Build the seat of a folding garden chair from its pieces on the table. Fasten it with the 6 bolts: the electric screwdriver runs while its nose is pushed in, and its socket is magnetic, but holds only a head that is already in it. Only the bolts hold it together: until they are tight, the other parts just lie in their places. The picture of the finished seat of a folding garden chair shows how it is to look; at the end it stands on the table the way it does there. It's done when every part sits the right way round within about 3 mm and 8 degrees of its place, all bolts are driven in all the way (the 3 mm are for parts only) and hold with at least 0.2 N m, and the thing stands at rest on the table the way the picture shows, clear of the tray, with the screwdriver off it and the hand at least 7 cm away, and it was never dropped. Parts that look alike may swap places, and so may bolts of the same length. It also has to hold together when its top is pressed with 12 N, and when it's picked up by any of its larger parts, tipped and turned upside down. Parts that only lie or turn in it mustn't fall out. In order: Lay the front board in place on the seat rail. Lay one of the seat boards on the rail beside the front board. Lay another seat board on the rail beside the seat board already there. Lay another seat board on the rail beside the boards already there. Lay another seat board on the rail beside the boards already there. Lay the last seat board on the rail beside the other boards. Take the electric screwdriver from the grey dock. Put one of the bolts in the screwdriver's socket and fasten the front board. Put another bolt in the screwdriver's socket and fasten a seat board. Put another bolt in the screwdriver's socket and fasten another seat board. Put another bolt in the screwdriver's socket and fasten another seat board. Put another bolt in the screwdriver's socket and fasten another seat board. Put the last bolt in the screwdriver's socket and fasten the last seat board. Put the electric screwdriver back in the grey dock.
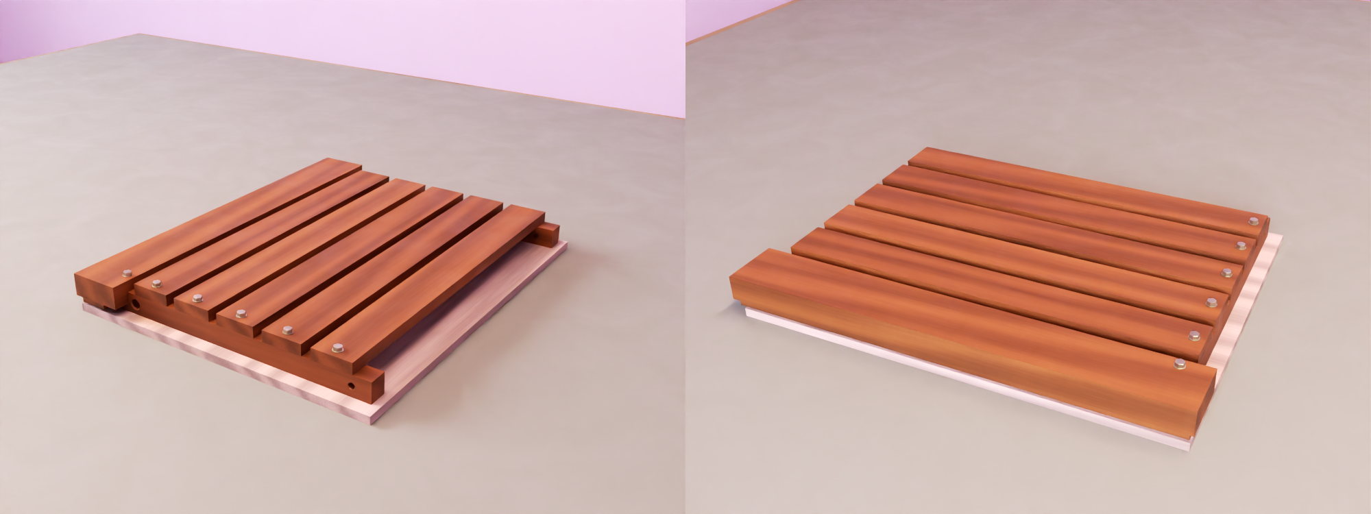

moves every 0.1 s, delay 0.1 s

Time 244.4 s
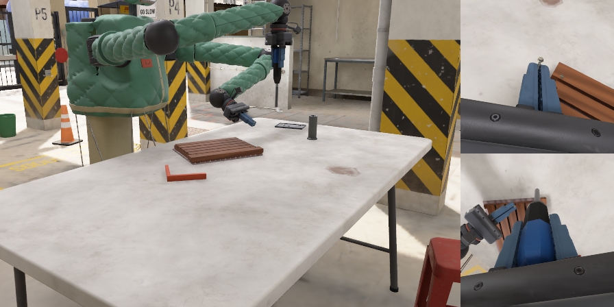C515 R547526682498600500557501418031e442496618 L526586692572540443436506423002e546525826

L532480487490479488500
L532479488490481489500
L528481491492485491500
L522483494495490494500
L515486496497495496500
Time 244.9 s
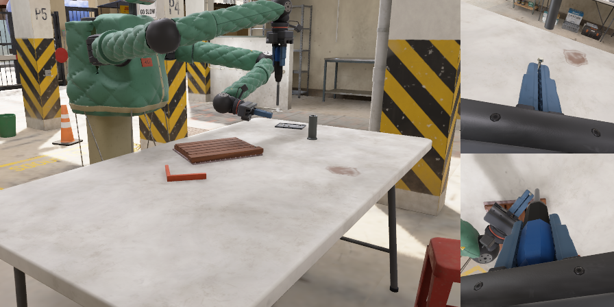C515 R548525682498600500557501418031e442496618 L543576685593517468468501405002e544530811

L508491499e500497495
L503495501
hold
hold
hold
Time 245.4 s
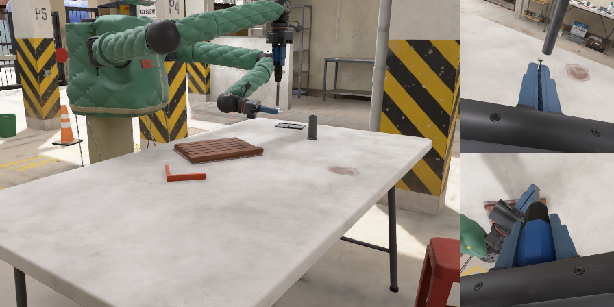C515 R547525682498600500557501418031e442496619 L548573683595513472472500404002e544528809

hold
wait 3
L499496500
L498492498
L498491498
L499493500
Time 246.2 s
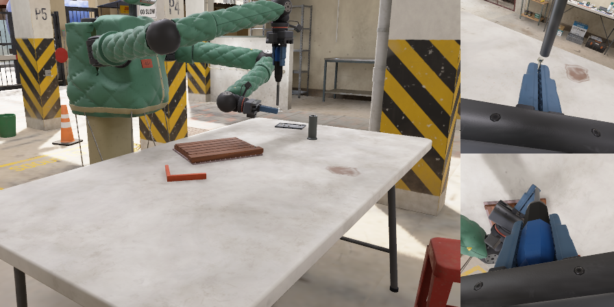C515 R547525683498600500557501418031e442496619 L547572683595513472472500404002e544527808

hold
L500497501500500500500
hold
L500498502
hold
